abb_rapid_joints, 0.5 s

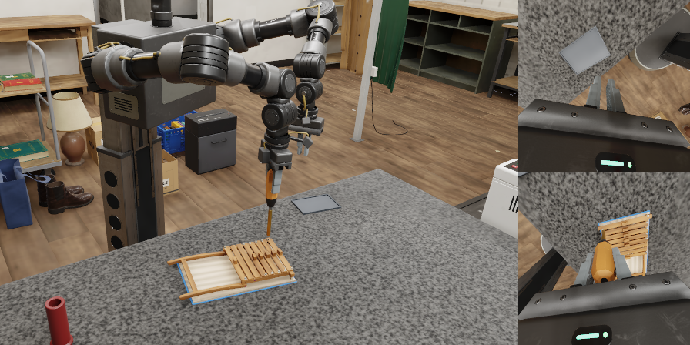R joints 107 11 -116 97 -67 15 -57, 523 -111 212, -2 -3 -100, 78 -62 0, 31. L joints 111 25 -125 116 -59 7 -83, 470 201 192, 0 0 -100, -99 -17 1, 12. Torso joints 758. Base. Camera 1051 -1158 829, -43 79 -44, 86 50 5
T_ROB_R: MoveAbsJ [106.8,11.4,-115.7,96.7,-67.3,14.7,-57.4], vmax, fine, tool0;
T_ROB_R: g_MoveTo 31.5;
T_ROB_L: MoveAbsJ [110.9,24.9,-125.0,116.0,-58.9,6.5,-83.2], vmax, fine, tool0;
T_ROB_L: g_MoveTo 11.5;
Set_torso [758.4];
Set_base [0.0,0.0,0.0];

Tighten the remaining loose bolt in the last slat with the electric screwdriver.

T_ROB_R: MoveAbsJ [108.3,12.1,-119.6,84.6,-67.6,20.8,-70.0], vmax, fine, tool0;
T_ROB_R: g_MoveTo 0.0;
T_ROB_L: MoveAbsJ [111.1,25.0,-125.0,116.0,-58.9,6.7,-83.2], vmax, fine, tool0;
Set_torso [756.9];
